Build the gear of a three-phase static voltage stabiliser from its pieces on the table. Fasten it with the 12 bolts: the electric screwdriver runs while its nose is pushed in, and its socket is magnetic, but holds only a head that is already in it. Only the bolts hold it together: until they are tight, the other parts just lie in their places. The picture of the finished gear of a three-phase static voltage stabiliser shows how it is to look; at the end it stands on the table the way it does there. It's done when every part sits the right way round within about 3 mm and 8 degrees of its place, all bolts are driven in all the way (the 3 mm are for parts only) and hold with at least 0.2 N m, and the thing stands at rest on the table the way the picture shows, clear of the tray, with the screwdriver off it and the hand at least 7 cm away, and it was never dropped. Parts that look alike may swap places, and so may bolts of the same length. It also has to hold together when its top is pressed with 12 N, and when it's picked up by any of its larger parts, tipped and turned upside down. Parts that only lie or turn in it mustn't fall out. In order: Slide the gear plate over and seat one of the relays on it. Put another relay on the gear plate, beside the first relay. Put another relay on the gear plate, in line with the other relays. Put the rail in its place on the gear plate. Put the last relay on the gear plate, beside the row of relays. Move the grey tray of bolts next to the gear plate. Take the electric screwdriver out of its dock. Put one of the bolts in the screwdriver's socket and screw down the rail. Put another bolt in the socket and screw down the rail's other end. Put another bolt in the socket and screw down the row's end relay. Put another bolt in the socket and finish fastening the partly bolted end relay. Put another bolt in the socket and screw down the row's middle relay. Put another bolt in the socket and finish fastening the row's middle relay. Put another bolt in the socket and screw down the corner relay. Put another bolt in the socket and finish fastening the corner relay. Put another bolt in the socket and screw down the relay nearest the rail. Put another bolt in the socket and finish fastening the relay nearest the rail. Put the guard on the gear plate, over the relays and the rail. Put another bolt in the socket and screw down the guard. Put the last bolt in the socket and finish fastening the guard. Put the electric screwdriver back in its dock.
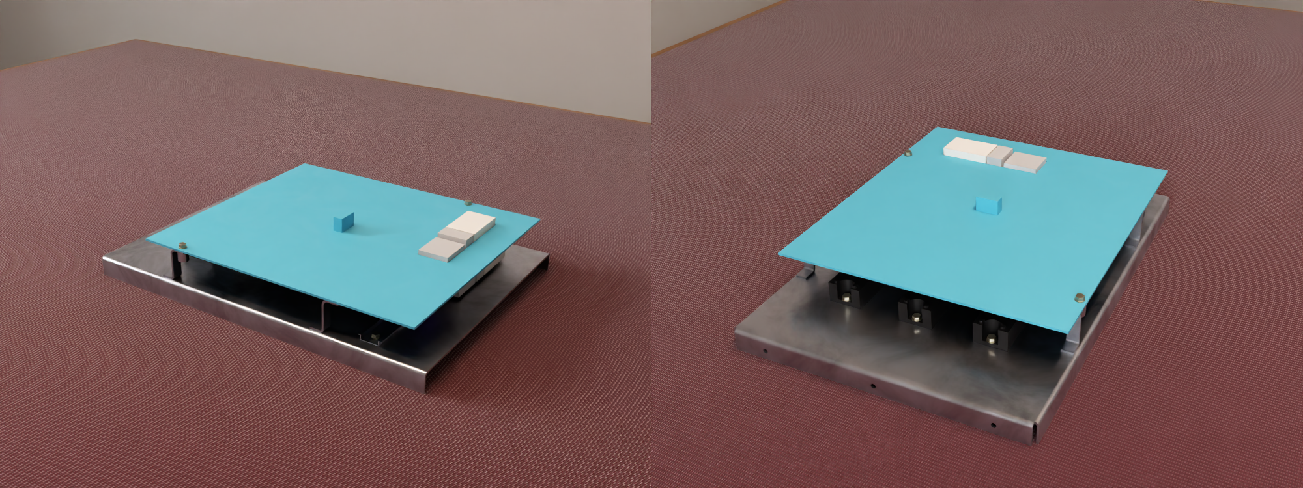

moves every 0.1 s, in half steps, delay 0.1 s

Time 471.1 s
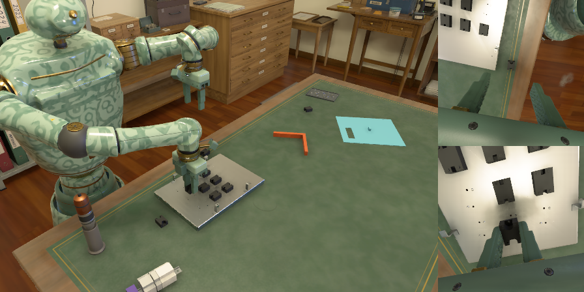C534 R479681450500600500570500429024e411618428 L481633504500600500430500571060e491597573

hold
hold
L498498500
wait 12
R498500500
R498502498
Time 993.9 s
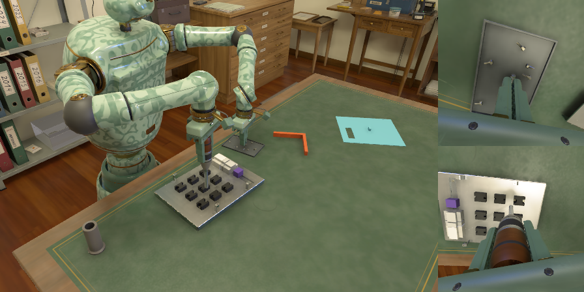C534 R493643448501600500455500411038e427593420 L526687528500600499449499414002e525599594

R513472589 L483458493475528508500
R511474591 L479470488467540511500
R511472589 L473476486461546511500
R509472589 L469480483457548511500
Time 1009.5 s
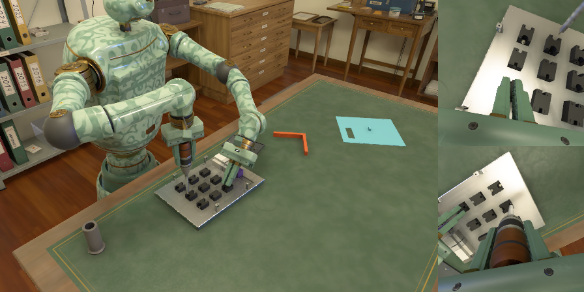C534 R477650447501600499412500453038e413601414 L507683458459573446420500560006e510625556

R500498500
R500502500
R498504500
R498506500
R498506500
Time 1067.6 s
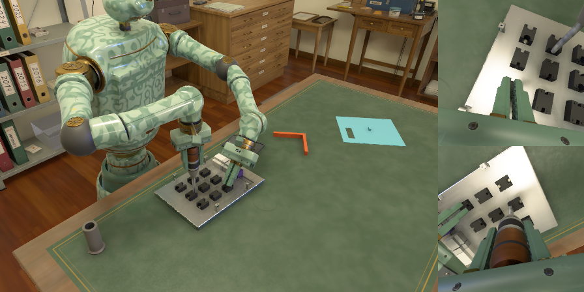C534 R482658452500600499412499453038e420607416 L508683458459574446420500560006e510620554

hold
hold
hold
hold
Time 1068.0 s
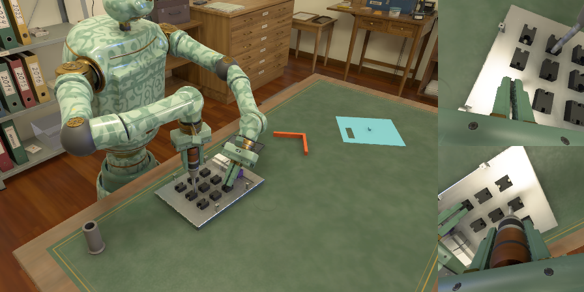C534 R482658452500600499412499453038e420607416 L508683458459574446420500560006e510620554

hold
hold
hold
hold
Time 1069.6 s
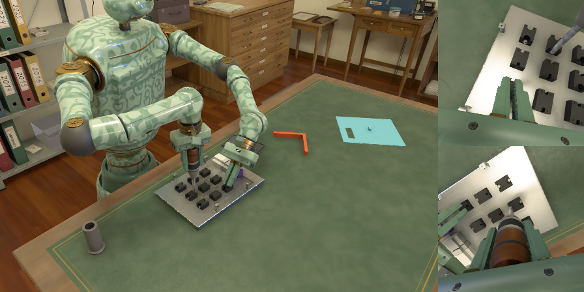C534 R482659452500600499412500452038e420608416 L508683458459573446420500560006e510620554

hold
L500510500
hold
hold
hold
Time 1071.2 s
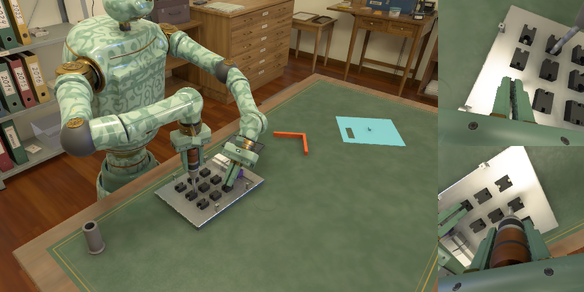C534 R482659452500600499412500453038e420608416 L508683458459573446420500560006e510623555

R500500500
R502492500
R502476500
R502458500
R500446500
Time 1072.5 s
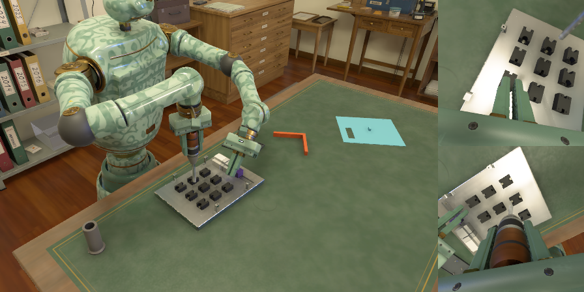C534 R482645452500600500412500453038e420600416 L511675464461575447415492551006e516616563

L513492543530450528500
L512496545532448531500
L510498545534448531500
L510498547534446529500
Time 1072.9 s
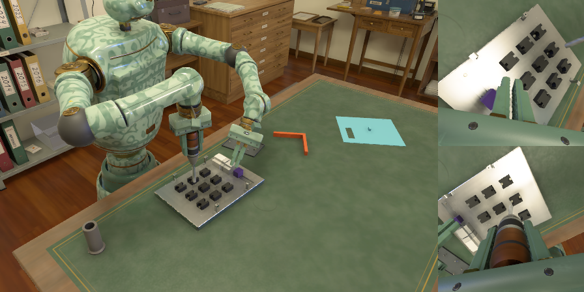C534 R482645452500600500412500453038e420600416 L515673474464579450407465511006e520610570

L510498547532444529503
L510498547532444527500
L510498545532444527500
L512500545532442527500e504468520
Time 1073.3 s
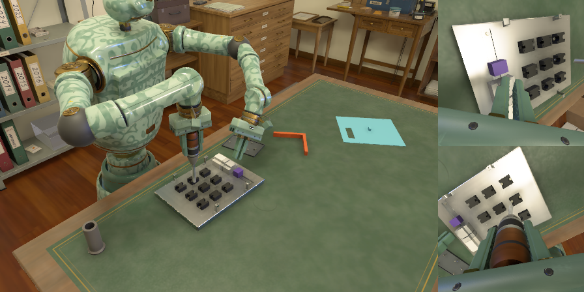C534 R482645452500600500412500453038e420600416 L518673484467583456422450462007e523604577

L512506547530442524500
L512508547530442523500
L512508547530442523500
L512506545528442522500
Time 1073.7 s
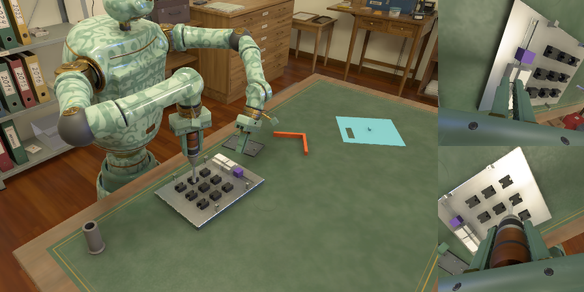C534 R482645452500600500412500453038e420600416 L521674494470587462459452423007e523599582

L512506547528440520500
L512506547529438518500
L510508547527438518500
L512510547527438518500
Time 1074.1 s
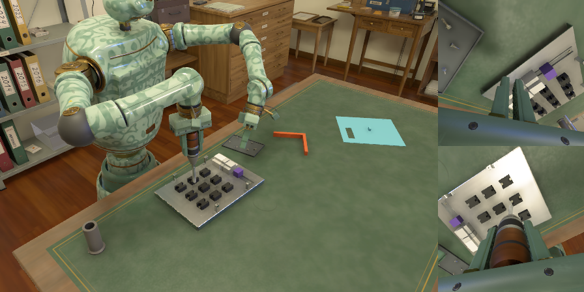C534 R482645452500600500412500453038e420600416 L524676504473591467507468406007e524594586

L514512547527440518500
L514512545527440516500
L513514541525442514500e501496512
L509524533519456512500
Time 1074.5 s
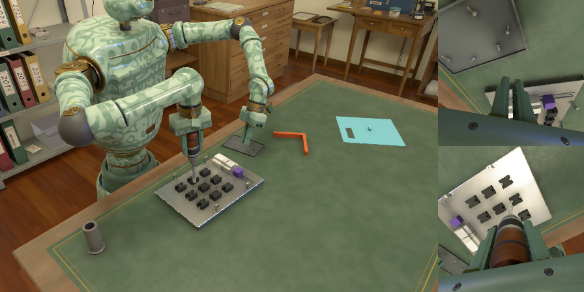C534 R482645452500600500412500453038e420600416 L527679514475593474553490416007e524592590

L506538525513472507500e504524504
L503534512508486503500
L500524502e502526502
L498512500500500500500
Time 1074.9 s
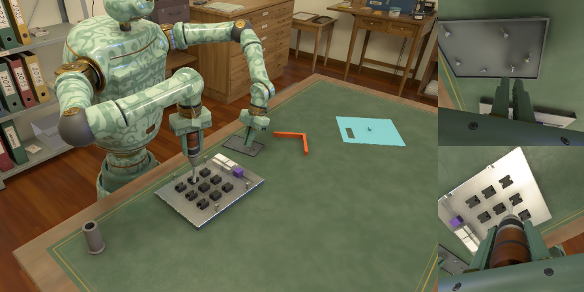C534 R482645452500600500412500453038e420600416 L529686518475594477568500427007e525597590

hold
hold
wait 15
L498500500
L498502498
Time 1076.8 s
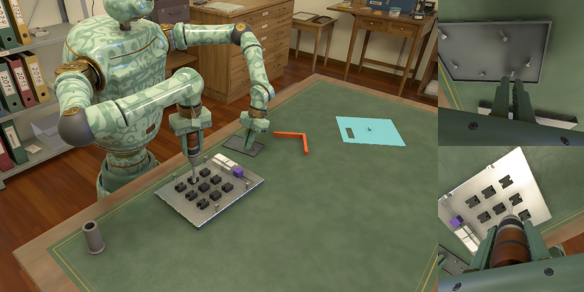C534 R482645452500600500412500453038e420600416 L529687518475594477568500427007e525598590

L498506498
L498508500
L498508500
L500508500
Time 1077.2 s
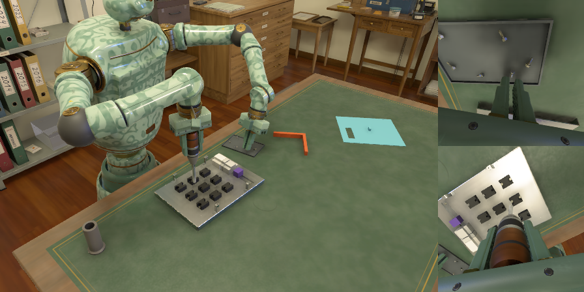C534 R482645452500600500412500453038e420600416 L528689518475594477568500427007e525599590

L500508500
L498508500
L498506500
hold
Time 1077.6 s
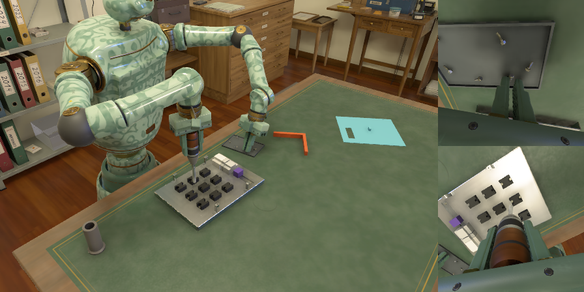C534 R482645452500600500412500453038e420600416 L528691518475594477568500427007e525600589

L498500500498500500493
hold
hold
hold
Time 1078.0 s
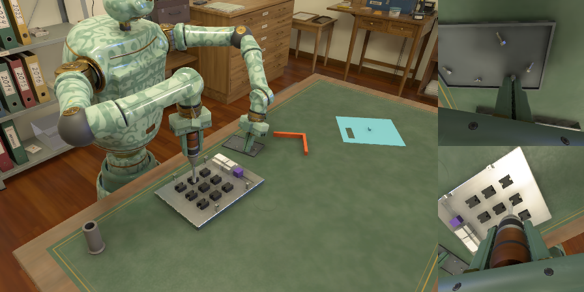C534 R482645452500600500412500453038e420600416 L528691517475594477568500427002e525601590

hold
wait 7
R501494508500498500500 L498494502
R504490520500494500500 L498486502
R509482541500488500500 L500470500500502500500
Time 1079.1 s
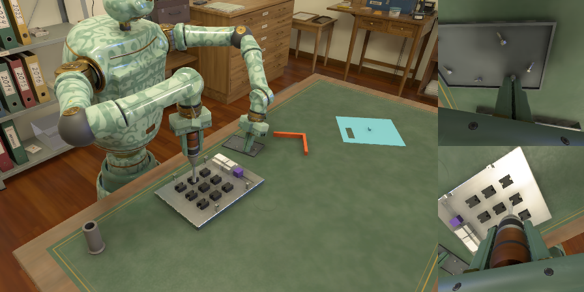C534 R483645453500600500412500452038e422600417 L528690518475594477568500427002e525600590

R511476565500482500500 L498454498498506498500
R516472582500478500500 L492454497488520495500
R519472588500478498500 L486466499481536490500
R523472590500476498500 L482474499473546488500
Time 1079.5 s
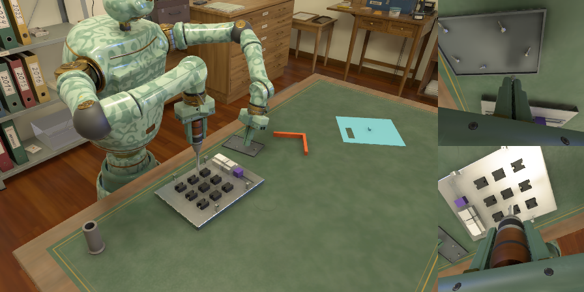C534 R486640468500600500420500440038e433597423 L527682517475593474559493420002e525595594

R525472590500476500500 L480478498469554485500
R527470592500476500500 L478480500467558483500
R529470593500476500500 L478484500467556483500
R527468592500476500500e559484567 L478484500467556481500
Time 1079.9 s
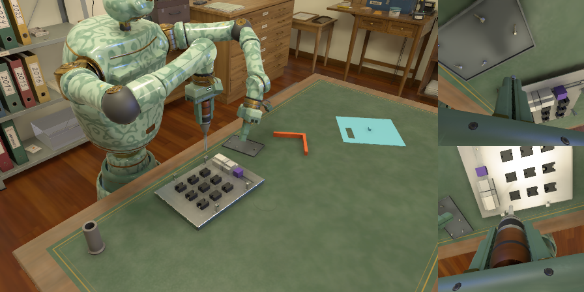C534 R492634488500600499433500426038e448591436 L523677517473589463520468407002e525598602

R525468590500476498500 L478482498466556479500
R523470586502476498500 L476484498466556479500
R521472582502476498500 L478486500466554477500
R517478566500482498500 L478488500464552475500
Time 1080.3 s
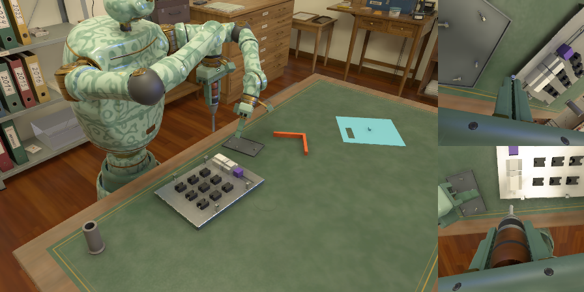C534 R498628508500600500448500415038e459587452 L518674517468583453475445420002e524602610

R512486545500488500500 L478486500462552473500
R506492523 L476486498462550473500
L476488498462550471500e492520525
L476490498462550469500
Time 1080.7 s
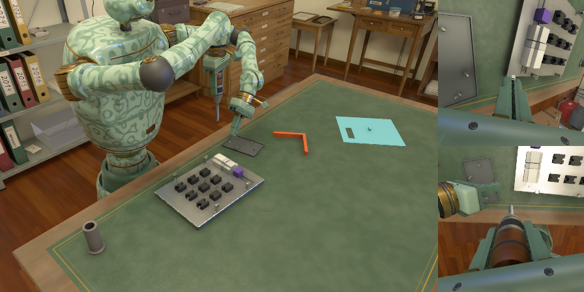C534 R501626517500600500454500411038e461585458 L513671516464575444437436456002e523607616

L478492500460546469500
L480492500461544467500
L480490498459542465500
L476492496459542463500
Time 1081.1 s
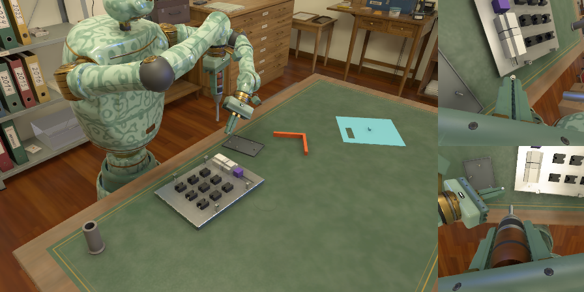C534 R501626517501600500454500411038e461585458 L509669516461566436414449501002e521614621

L476492498459540461500
L476492500459540463500
L478490500461538465500
L482492501468530471500
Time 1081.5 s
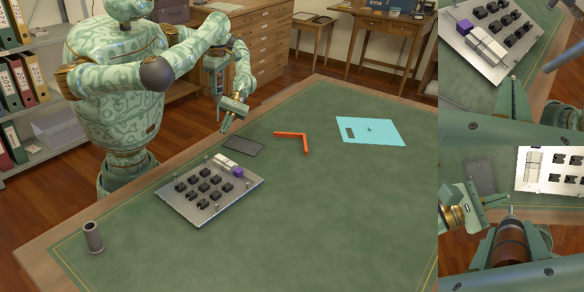C534 R501626516501600500454500411038e461585457 L504668516457556429410482540002e518620625

L488496501477520482500
L492498501489510491500
L496498500496504496500
hold
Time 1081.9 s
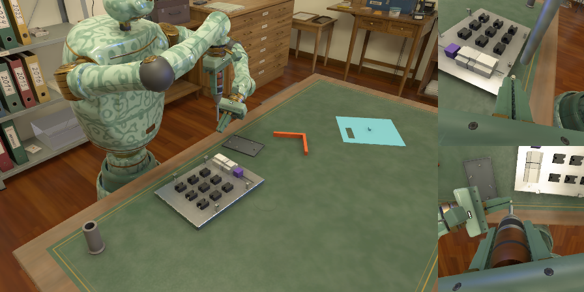C534 R501626516501600500454500411038e461585457 L501667516455551427415500553002e517623626

hold
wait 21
L498496502498500502500
L496484502487500507500
L496474502479500512500
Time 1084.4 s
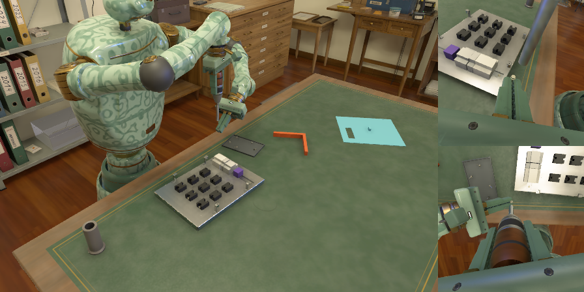C534 R501626516501600500454500411038e461585457 L501666516454549426415500553002e516624627

L496470502475500516500
L496472500475500514500
L498478500481500511500
L500482500489500507500
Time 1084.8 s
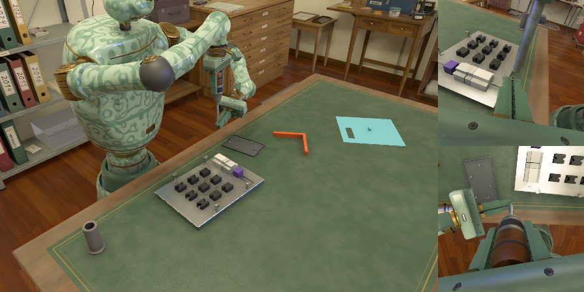C534 R501626516501600500454500411038e461585457 L501660516450530419415500553002e513630630

L500488500
L498492498
R498498502
L496494498
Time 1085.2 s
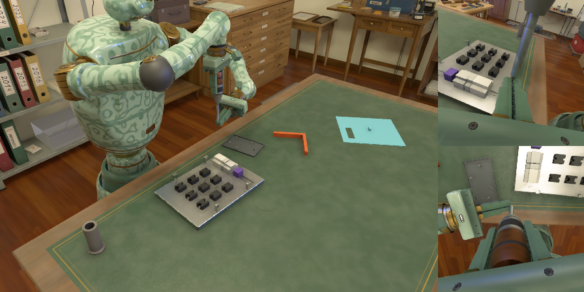C534 R501625516501600500454500411038e461585458 L501658516449527418415500553002e512630630

L496496498500500500500
L496496500506500496500
L498496502515500489500e516462495
L502496504523500486500
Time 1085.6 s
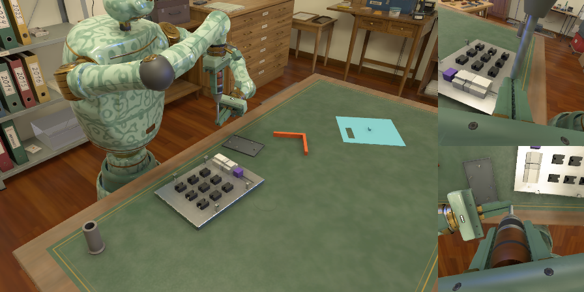C534 R501625517500600499454499411038e461584458 L500658516450532420415500553002e514626630

L504496506525500484500
R500500500502508498500 L504494506523500486500
R498500500500538498500 L502494504513500493500
R498500498500566500500
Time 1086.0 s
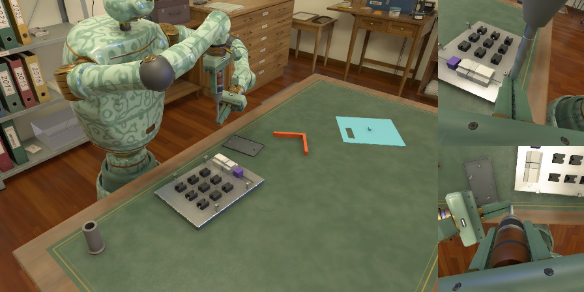C534 R501625517501600500449500414038e461585458 L501658517454551427415500553002e517618628

R500502500500578502500
R500500500500580500500
R500498500500580498500e506522502 L498500500
R498498500500578500500
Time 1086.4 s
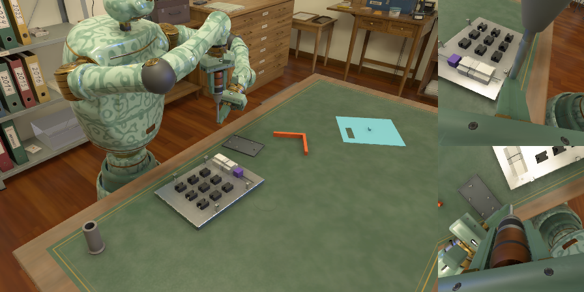C534 R501626516501600499409500458038e462589458 L501658517454551427415500553000e517617628

R498496500500490500500 L498498500500500500500
hold
hold
hold
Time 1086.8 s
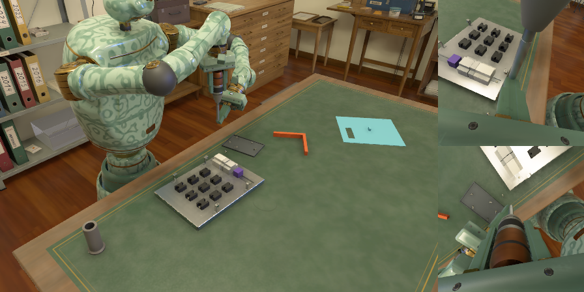C534 R501625516500600499408500460038e462588458 L501657517454551427415500553000e517617628

hold
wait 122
R498494502
R498486502
R494478496500498500500 L502500504
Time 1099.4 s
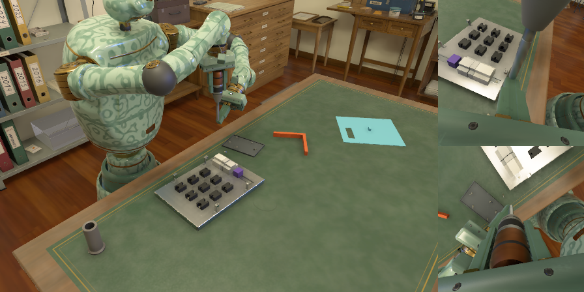C534 R501624516500600499408500461038e462588458 L501658517454551427415500553000e517617628

R489476483500492500500 L505500512
R485486465500486500500 L510500523500500498500
R481504438500478500500 L519502534500504496500
R476518420500472500500 L522506532501510488514
